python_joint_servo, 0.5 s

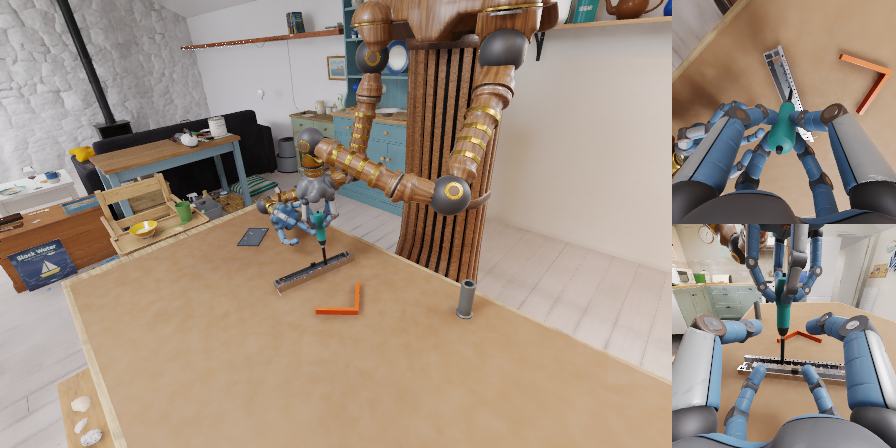R joints 48 7 -20 76 89 -113 37, 536 -215 139, 9 100 1, 70 -6 -71, 89, tips 0 -54 179, 55 0 179, 0 55 179, -55 0 179. L joints 14 42 -68 103 49 -110 -8, 546 -99 208, -7 -9 -99, -19 98 -7, 28, tips 0 23 177, 24 0 179, 1 -25 179, -25 -1 176. Torso joints 454. Base. Camera 1161 658 737, -59 -65 -49, -71 70 -7
right.servo_j([0.834, 0.121, -0.347, 1.332, 1.562, -1.974, 0.651])
right.gripper.move(0.089)
right.move_thumb(0.000, -0.054, 0.179)
right.move_index(0.055, 0.000, 0.179)
right.move_middle(0.000, 0.055, 0.179)
right.move_ring(-0.055, 0.000, 0.179)
left.servo_j([0.246, 0.741, -1.195, 1.789, 0.860, -1.928, -0.147])
left.gripper.move(0.028)
left.move_thumb(0.000, 0.023, 0.177)
left.move_index(0.024, 0.000, 0.179)
left.move_middle(0.001, -0.025, 0.179)
left.move_ring(-0.025, -0.001, 0.176)
torso.move(0.454)
base.move(0.000, 0.000, 0.000)

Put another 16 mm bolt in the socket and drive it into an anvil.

right.servo_j([0.834, 0.122, -0.347, 1.332, 1.562, -1.974, 0.653])
right.move_index(0.054, 0.000, 0.179)
right.move_middle(0.000, 0.054, 0.179)
left.servo_j([0.249, 0.738, -1.197, 1.788, 0.857, -1.922, -0.150])
left.gripper.move(0.013)
left.move_thumb(0.000, -0.005, 0.158)
left.move_index(-0.017, 0.000, 0.150)
left.move_middle(0.000, 0.019, 0.147)
left.move_ring(0.018, 0.000, 0.143)
